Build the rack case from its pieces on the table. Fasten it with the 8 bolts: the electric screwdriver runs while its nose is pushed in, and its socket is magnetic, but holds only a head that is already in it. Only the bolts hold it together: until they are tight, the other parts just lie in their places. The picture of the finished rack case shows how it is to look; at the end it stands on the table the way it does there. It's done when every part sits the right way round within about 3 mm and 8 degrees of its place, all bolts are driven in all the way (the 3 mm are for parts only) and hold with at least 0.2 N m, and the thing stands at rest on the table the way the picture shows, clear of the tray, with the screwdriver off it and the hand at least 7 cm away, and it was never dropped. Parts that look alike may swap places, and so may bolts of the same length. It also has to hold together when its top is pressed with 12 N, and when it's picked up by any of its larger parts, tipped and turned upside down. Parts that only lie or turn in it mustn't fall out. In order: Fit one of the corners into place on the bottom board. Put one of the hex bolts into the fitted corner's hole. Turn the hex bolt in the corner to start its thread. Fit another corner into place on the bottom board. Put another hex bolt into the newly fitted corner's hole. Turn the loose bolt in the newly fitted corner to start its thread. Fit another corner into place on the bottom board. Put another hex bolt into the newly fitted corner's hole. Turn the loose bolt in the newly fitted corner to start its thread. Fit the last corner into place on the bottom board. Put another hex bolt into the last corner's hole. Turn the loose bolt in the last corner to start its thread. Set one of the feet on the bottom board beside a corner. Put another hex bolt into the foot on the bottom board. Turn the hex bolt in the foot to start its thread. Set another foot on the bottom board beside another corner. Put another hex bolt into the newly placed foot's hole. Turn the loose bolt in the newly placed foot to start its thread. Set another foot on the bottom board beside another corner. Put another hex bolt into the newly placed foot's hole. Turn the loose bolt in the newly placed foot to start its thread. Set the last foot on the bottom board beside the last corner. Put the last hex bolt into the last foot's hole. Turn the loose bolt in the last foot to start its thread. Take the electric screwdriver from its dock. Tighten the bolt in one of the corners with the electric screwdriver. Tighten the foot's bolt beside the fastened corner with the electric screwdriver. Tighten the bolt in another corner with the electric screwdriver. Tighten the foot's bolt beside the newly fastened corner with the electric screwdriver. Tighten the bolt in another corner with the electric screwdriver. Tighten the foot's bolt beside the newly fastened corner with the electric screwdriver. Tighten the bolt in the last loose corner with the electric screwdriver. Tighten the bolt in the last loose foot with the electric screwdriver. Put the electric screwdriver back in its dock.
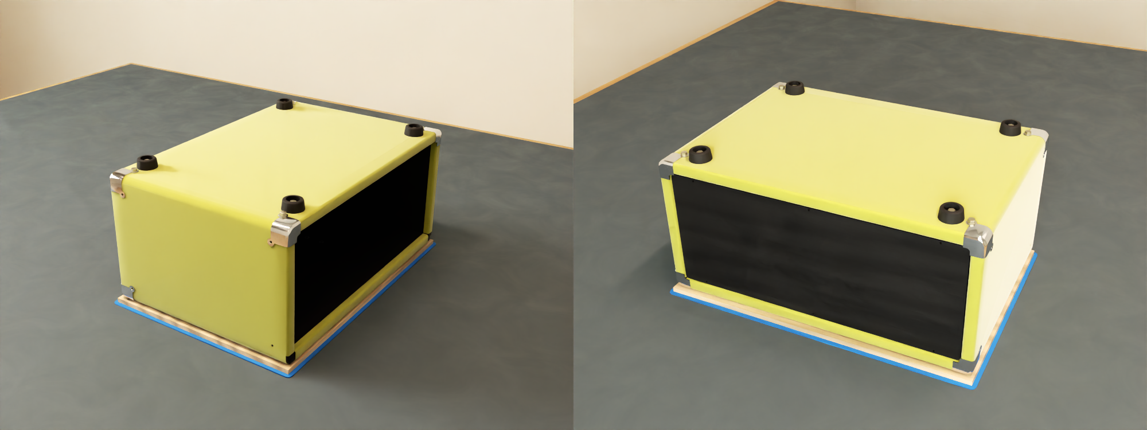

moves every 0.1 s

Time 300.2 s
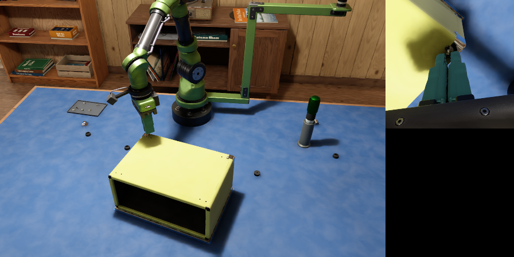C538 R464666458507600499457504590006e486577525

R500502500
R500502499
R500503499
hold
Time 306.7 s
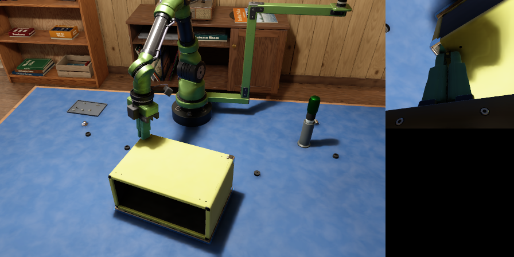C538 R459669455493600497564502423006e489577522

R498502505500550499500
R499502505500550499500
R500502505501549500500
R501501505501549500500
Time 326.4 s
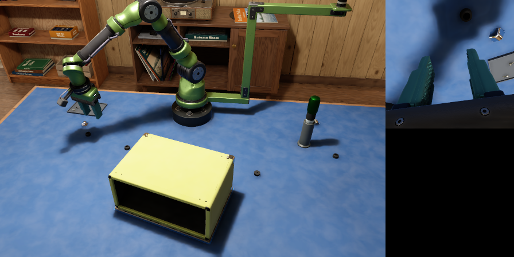C538 R402684507506598521409497540044e464586515

R460516530503498498500e465520499
R464516528503498498500
R471514523502499498500e474521495
R479512517502499498500
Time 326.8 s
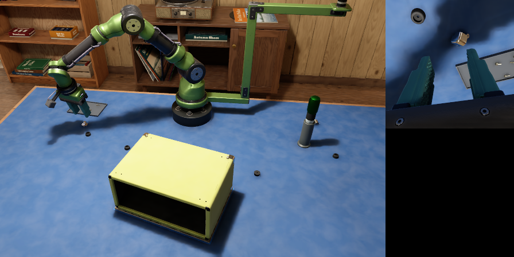C538 R388690519510596525408499538044e450596514

R486511511
R492509507e493509495
R497506502500500500500
R499503500
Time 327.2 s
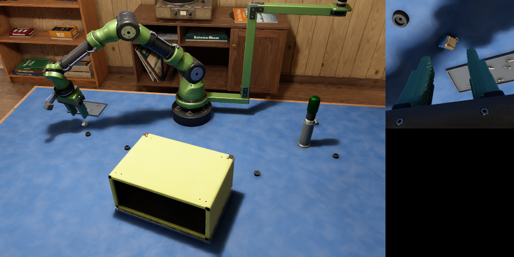C538 R385693521510596525407500538044e447600512

hold
hold
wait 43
R500500500498503502500
R501501501494507505480
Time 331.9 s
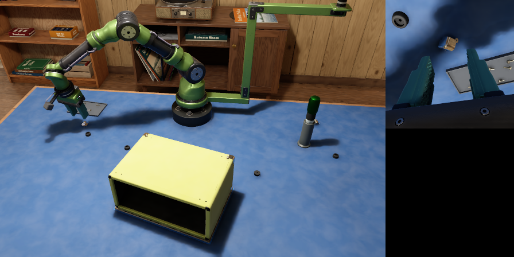C538 R385694521510597524408499539044e447600512

R501501503489514510500e511486508
R502501503484521514500e516483509
R502501504480526515500e517483511
R502501505478527514500e515485512
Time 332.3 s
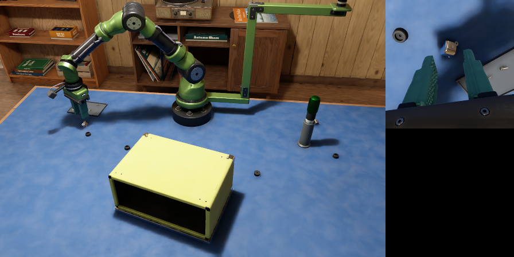C538 R386695522495600501424495565028e453593516

R502500505479525511500e511488511
R502499504480523509500e508492510
R501499503481520507500e504495508
R500500503482517506500e500498507
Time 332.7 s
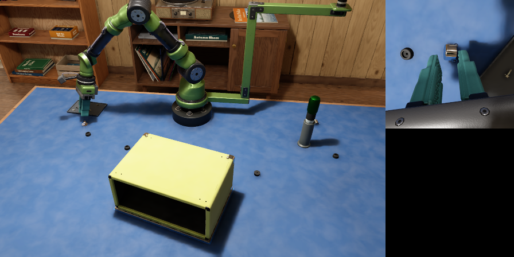C538 R387695524476594477451509587024e456589521

R500501502483515504500e497501505
R500502502484513503500e495503502
R499505500488510502500
R498506499493506502500e493506497
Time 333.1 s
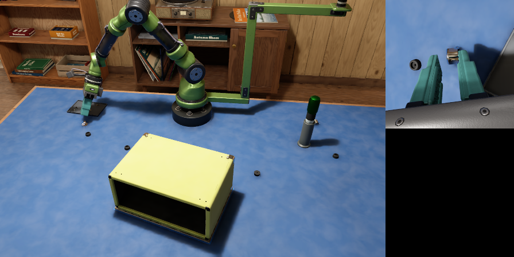C538 R387696525465586463468526591024e454590522

R498505498
R499502499499501500500
hold
Re499502496
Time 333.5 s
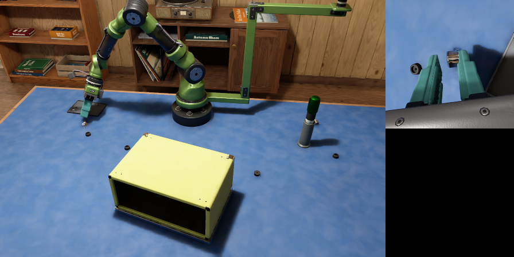C538 R387697525464585461470529591024e453591521

hold
hold
hold
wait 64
R499503499
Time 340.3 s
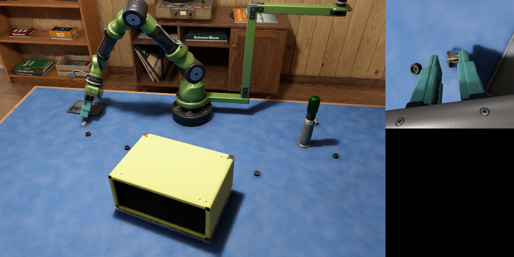C538 R387697524464585461470529591024e453592520

R497511496500502500500e493509490
R495517495500503500500
R495514496e491512488
R497509497500501500500
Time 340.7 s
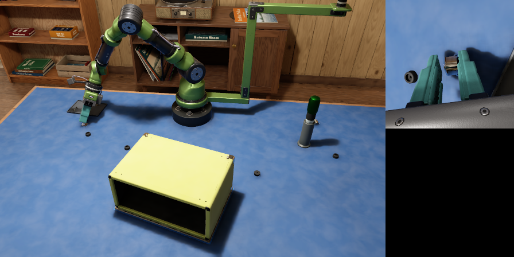C538 R385703523463585462472529592024e449596516

hold
R500501499
R500500500500500500492
hold
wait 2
